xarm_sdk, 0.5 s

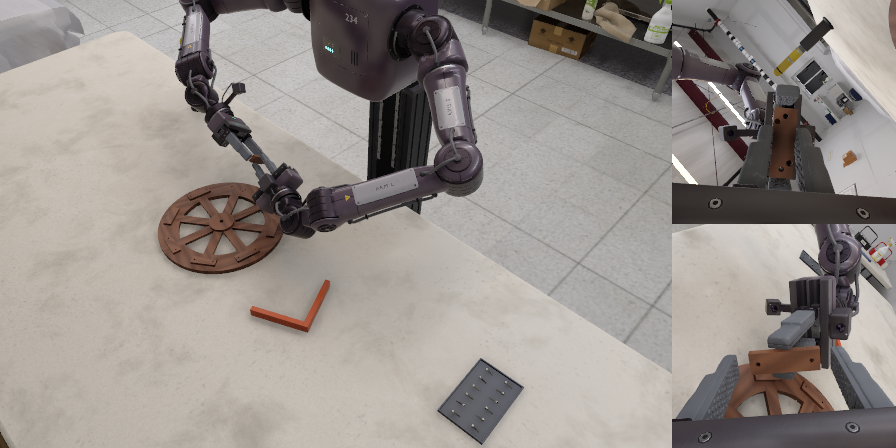R 425 -8 915, 0 93 -38, 70 27 66, 76. L 425 16 906, -28 -96 7, 71 -26 -66, 18. Base. Camera 1026 895 1739, -49 -51 -70, -71 70 -1
right.set_servo_cartesian([424.7, -7.8, 914.6, 119.9, -40.7, 159.8])
right.set_gripper_position(588)
left.set_servo_cartesian([425.0, 16.1, 906.0, -83.6, 48.8, 168.4])
left.set_gripper_position(139)
base.move(0.0, 0.0, 0.0)

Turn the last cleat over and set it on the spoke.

right.set_servo_cartesian([424.3, -7.7, 914.6, 119.5, -40.8, 160.0])
right.set_gripper_position(368)
left.set_servo_cartesian([425.1, 16.2, 906.0, -83.6, 48.8, 168.4])
left.set_gripper_position(3)
